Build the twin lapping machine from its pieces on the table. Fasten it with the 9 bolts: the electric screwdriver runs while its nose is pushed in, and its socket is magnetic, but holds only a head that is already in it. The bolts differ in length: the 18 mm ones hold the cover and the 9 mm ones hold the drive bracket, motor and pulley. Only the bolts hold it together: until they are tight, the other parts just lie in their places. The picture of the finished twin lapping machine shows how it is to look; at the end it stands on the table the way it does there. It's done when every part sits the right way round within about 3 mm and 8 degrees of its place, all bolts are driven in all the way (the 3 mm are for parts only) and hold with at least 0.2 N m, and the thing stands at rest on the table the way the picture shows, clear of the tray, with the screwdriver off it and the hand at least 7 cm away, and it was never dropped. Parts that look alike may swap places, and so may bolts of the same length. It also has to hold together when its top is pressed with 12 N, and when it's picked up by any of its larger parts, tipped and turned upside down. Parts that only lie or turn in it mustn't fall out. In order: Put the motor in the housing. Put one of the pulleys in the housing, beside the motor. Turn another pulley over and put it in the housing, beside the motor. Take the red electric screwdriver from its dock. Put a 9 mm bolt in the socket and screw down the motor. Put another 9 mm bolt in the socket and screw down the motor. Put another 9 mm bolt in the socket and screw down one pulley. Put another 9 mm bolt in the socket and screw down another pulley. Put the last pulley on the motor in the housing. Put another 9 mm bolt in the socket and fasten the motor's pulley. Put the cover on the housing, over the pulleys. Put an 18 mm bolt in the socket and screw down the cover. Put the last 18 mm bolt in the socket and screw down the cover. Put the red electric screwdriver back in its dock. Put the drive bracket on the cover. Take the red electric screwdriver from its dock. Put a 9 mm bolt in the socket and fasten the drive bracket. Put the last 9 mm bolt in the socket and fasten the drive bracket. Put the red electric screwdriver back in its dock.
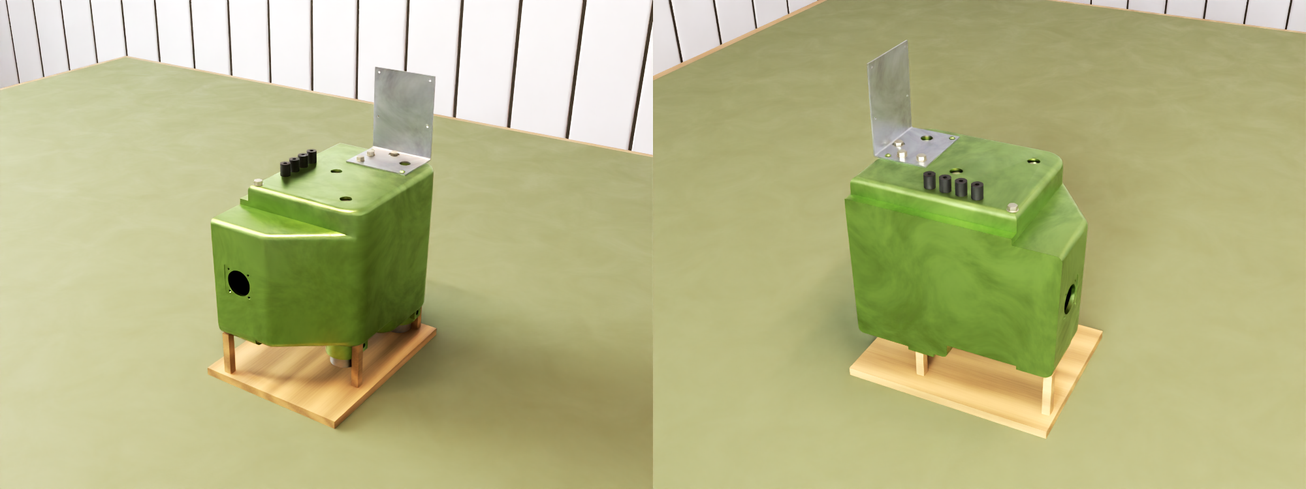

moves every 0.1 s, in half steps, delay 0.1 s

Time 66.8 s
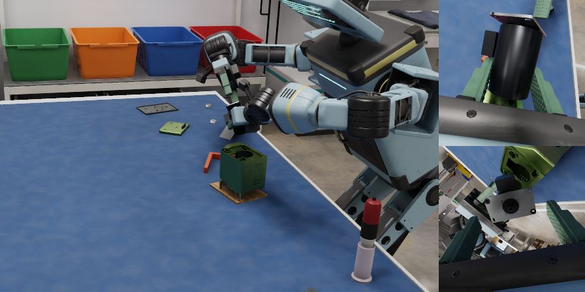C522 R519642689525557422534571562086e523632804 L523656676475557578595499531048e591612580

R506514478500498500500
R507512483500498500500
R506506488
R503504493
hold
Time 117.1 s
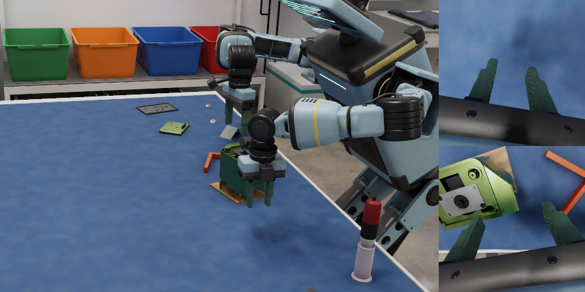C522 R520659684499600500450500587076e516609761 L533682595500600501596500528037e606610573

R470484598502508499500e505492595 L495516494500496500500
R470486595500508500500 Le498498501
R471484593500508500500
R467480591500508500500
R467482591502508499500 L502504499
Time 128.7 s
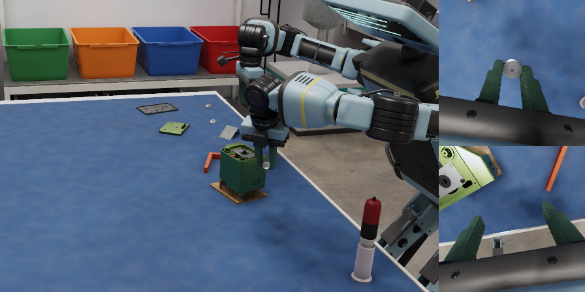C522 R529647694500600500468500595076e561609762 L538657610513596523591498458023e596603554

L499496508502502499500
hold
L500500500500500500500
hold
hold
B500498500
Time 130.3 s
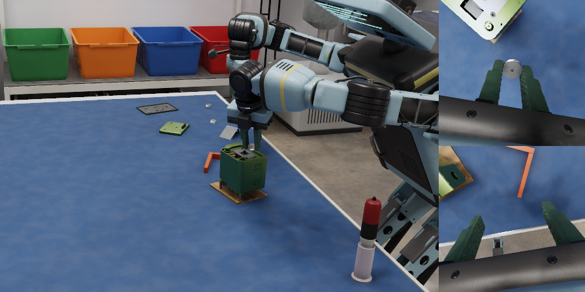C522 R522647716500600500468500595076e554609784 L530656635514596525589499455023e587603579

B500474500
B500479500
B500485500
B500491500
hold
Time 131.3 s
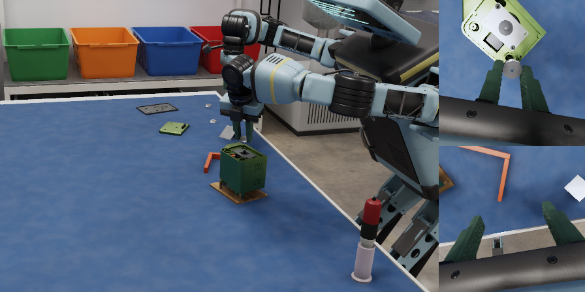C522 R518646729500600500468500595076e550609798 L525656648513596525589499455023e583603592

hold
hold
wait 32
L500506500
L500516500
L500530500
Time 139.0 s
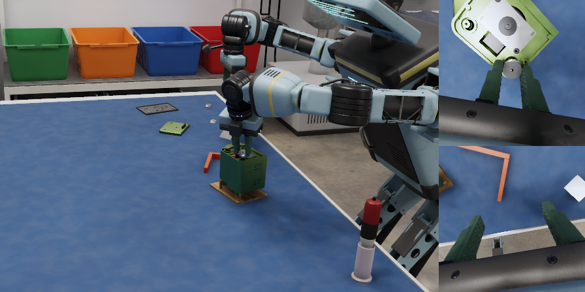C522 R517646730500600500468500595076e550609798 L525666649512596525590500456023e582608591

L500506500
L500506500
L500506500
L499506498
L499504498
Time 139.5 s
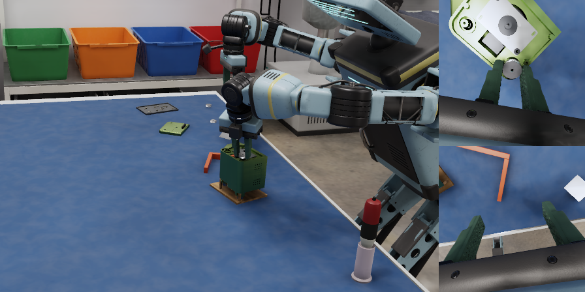C522 R517646730500600500468500595076e550609798 L525668649512596525590500456023e582609591

L500504500
L500504500
L500506500
L500500500
hold
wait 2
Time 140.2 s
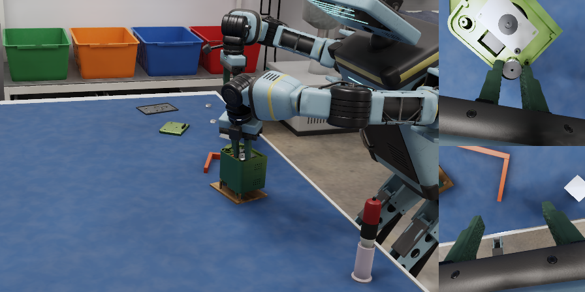C522 R517646730500600500468500595076e550609798 L525669649512596525590500456023e582610591

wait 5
L501502502
L502502503
L502502506
L502502506
L504502505
hold
L503500508
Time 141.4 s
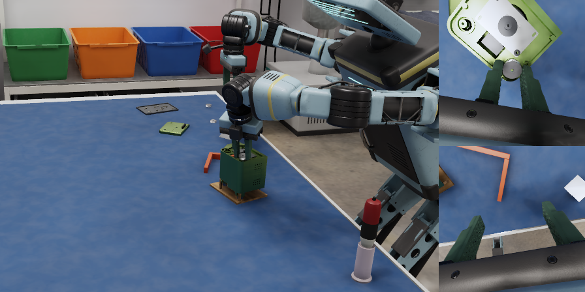C522 R517646729500600500468500595076e550609798 L526669649512596524590500456023e582610591

L502500506497500502500
L502500506487500507500
L502502506483500507500
L502502506483502507500
L501502504484502509500
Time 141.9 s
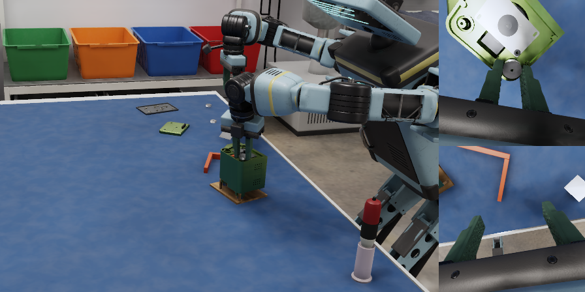C522 R517646729500600500468500595076e550609798 L526669649508598516590500456023e582607593

L501502504484500509500
L501504502487500507500
L500504500491500504500
L500504500494500502500
hold
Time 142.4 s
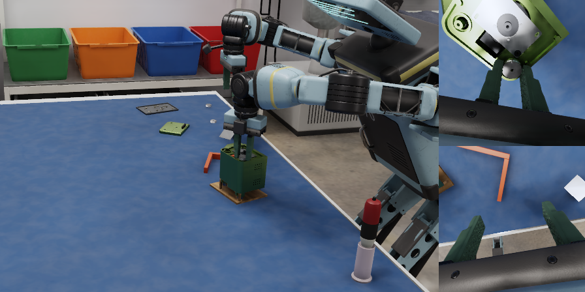C522 R517646730500600500468500595076e550609798 L526670649501600502590500456023e581603596

L500502500
hold
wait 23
L500502500498500501514
L500502500498500501507
L500502500500500500500
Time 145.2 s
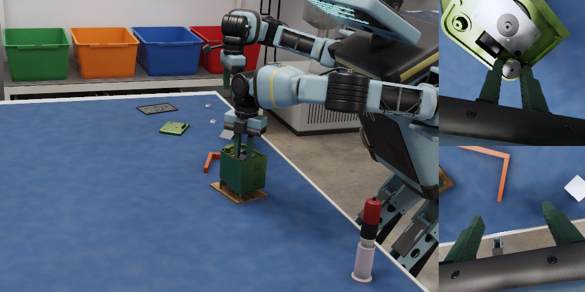C522 R518646730500600500468500595076e550609798 L526670649500600500590500456023e581603596

hold
hold
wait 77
R500502503500502500500 L500498500
R499506513500508500500 L500494500
R497514530500520500496 L499486498
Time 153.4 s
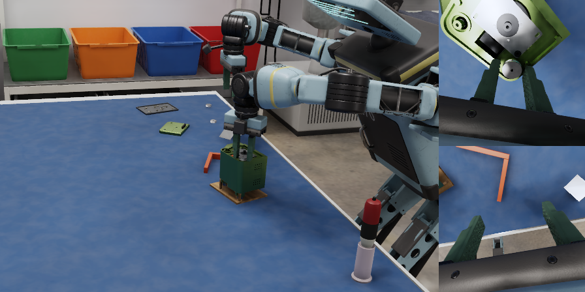C522 R517647730500600500470500595076e550609798 L526670649500600501590500456030e581603596

R492526547500534500500 L504476495
R488536565500546500495 L509468486
R488544583500558500500 L517464468
R488548593500564500495 L525464450
R486548594500566500500 L535468433
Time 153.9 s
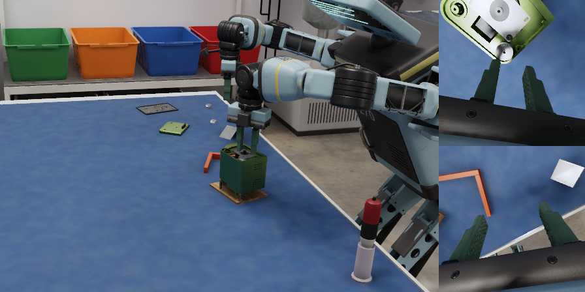C522 R515656747500600500511500599063e558613808 L528663644500600500590500456030e584599592

R485548592501566502495 L542474421
R483546593501566502500 L544478414
R483546596500566500496 L543480412e562488436
R484548598500564500500e543506528 L543480412
R486548597500564500495 L544478414
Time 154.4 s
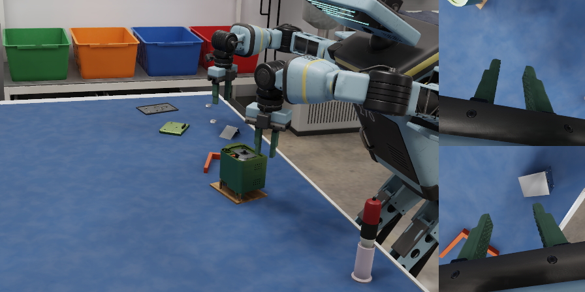C522 R511668771500600500564500577054e572618819 L538656624500600501590501456030e598595574

R488548593501566502500 L544474411
R488552590501566502495 L548478409
R487546591501566502500 L546476413
R486546594500564500494 L543480420
R487550588500560500500 L537484431
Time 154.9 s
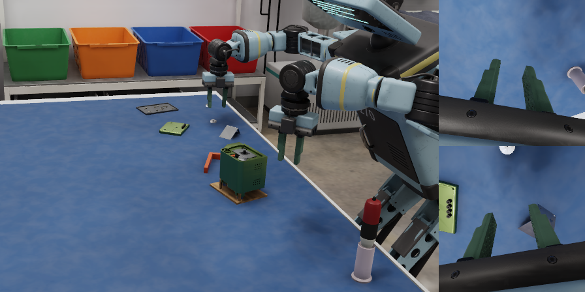C522 R507683800500600501598500518038e580619824 L552649597500600501590501456030e618595559

R490550579501552502500 L529486445
R493544559501538502500 L519490462
R495534538500524500500 L509494479
R497524517500510500500
R498516504
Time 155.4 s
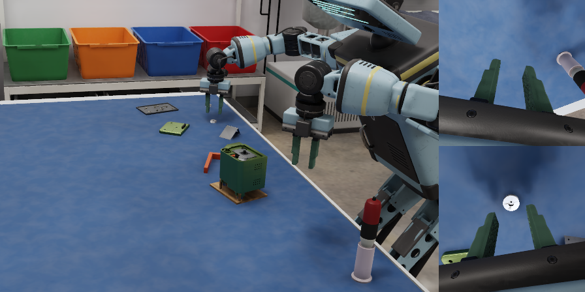C522 R505694817500600501598500480038e580621824 L558646585500600501590500456030e628597553

R500508500501500502500
hold
hold
R499498498
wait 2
R500500500
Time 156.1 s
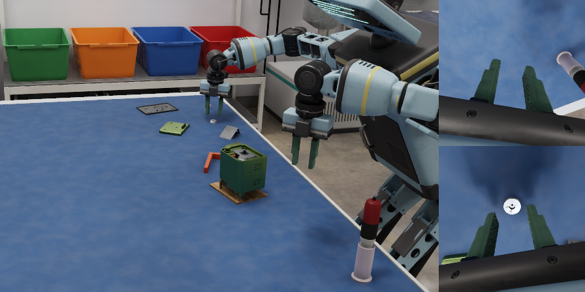C522 R505696817499600501598501480038e580621824 L558646586500600500590500456030e628597554

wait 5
R500502500
R500508500
R500516500
R500524500
R500526500
R498522501
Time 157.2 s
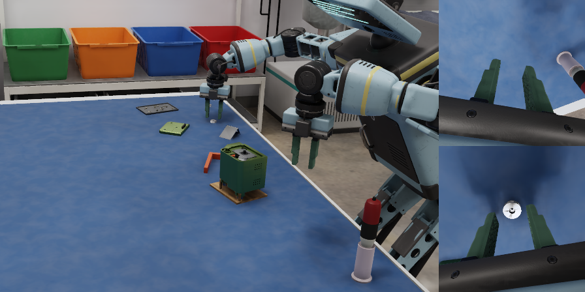C522 R505700817499600501598501480038e579622824 L558646586500600500590500456030e628597554

R500516500
L502500499
R500504500
R500502500500500500462
hold
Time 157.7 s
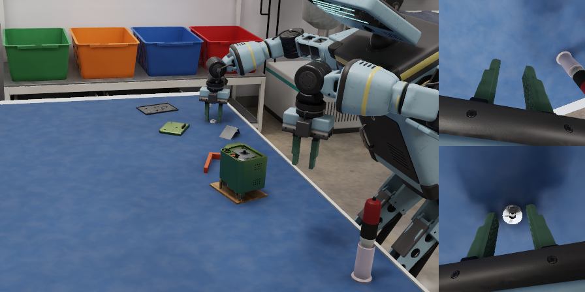C522 R505703817499600501598501480035e578623823 L558646585500600500590500456030e628597553

hold
hold
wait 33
R500494500 L498500504504500499500
R500488500 L495500511509498499500
R500478497498500501500 L491500519513496498500
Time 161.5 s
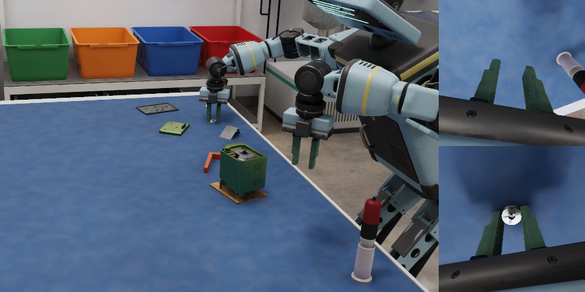C522 R505703817499600501598501480023e579623823 L558646586500600501590500456030e628597553

R501468492497498500500 L485498528520496498500
R503462473493492500500 L479496535526494496500
R503460453487486502500 L475496540531494495500
R507460431481480504500 L472496543535494494500e479508508
R511462409476474505500 L473494544535492494500
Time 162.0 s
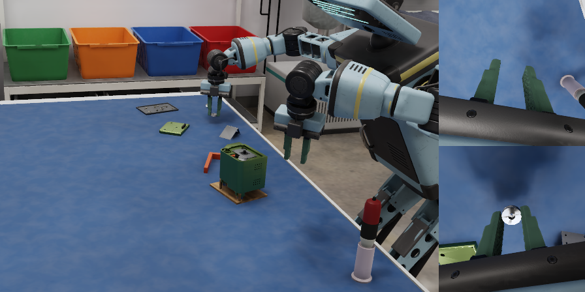C522 R506694811498600496599501486023e581621825 L553646594503597523592506461030e624599555

R512464397473472507500 L473494544535492494500
R513464395471470508500 L473496544534494493503
R512464397471470511500 L474498543534494493500
R511466399471470511500 L474496543534494493500
R512466397471472514500 L473494542536494491500
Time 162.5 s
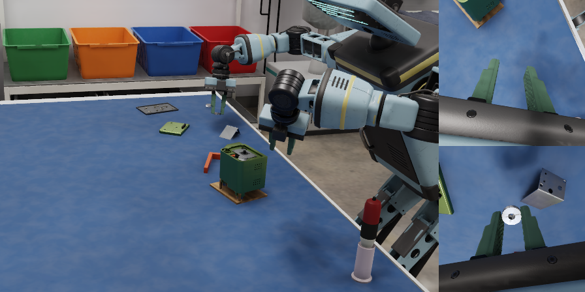C522 R509684784495595471599508512023e584620826 L546644606507584554595511470033e617604557

R514466396472472515500 L472492543536494491500
R513466395471472518500 L473492542535494490500
R512466390472474520500 L473490542533494491500
R515462391472476520500e485494493 L472492540533494491500
R517460394472476523500 L472492540535496490500
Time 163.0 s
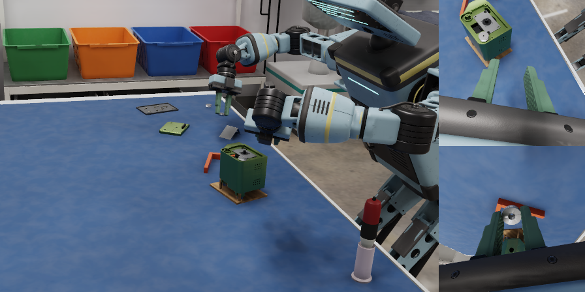C522 R512675758493585448591527531023e582621825 L539642617510564576597511478033e609612561

R517464397472476523500 L472490540535496490500
R517466397472478523500 L472492540535496490505
R515462398473480527500e472500485 L472488540535496490500
R515460398474480529500 L474490539533498488500
R514460399474482529500 L474488536533498488500
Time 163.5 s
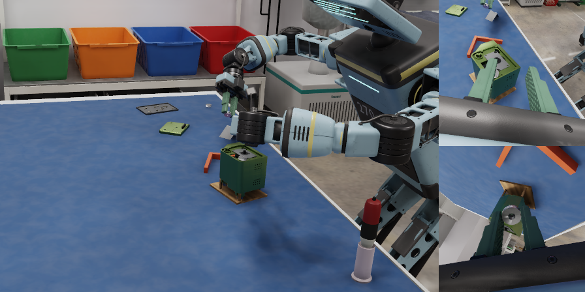C522 R516665728490566426574555539023e576620822 L531640628512535593599507485038e601620567

R513462402473484527500e460506475 L474490536533498488500
R513458402474486529500 L479490540529498492500
R516454402473486532500 L486492542523500494500
R519456400473488532500 L492492540515500497500
R518460398473490532500 L494500536508500497500
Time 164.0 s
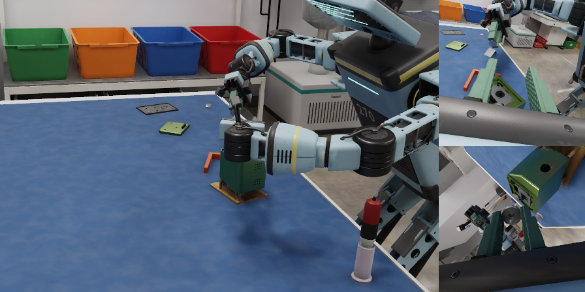C522 R521652697489540409545583531023e565622814 L525636640513503599599500487038e594630574

R518460398475492533500 L497500527
R517462401475494533500 L501498519502498499500
R513462405476494532500 L503498510
R508464408477496529500e446484425 L501500502500500500500
R506472419480498524500 Le498492501
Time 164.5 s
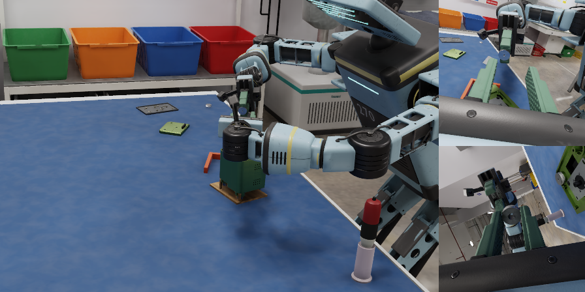C522 R525641670488513402515598512023e549624798 L524636646512499599599499488038e593632576

R503480436486500518500
R501488457493500510500
R500496476496500505500
R497498490
R499500498
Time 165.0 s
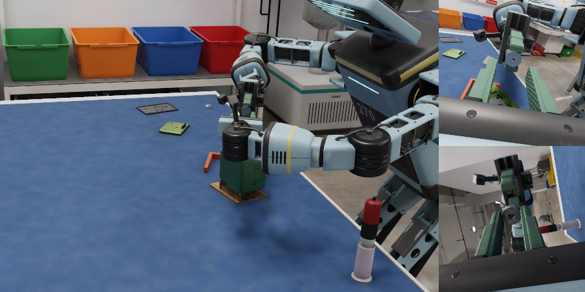C522 R526636654488500401500600500023e541621784 L524636646513499599599499487038e593631576

hold
hold
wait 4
L500500503
L503500510
L504500519
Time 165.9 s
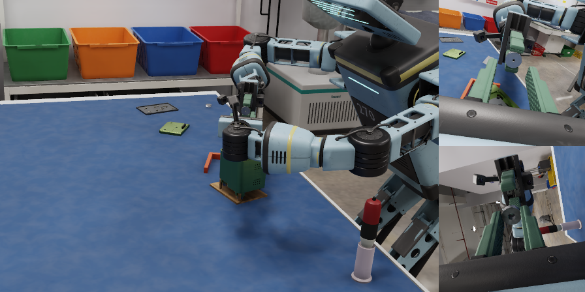C522 R526636654488500401500600500023e541621783 L524636647513499599599499487038e593631576

L506500525
L505500528
L505500524
L502500516
L501500509
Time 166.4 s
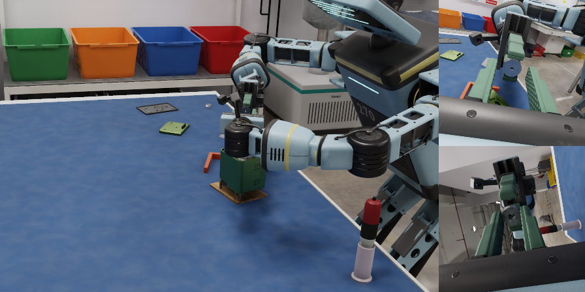C522 R526636654488500401500600500023e541621783 L526636653513499599599499487038e593632576

hold
L500500500
L500500500500500500461
hold
hold
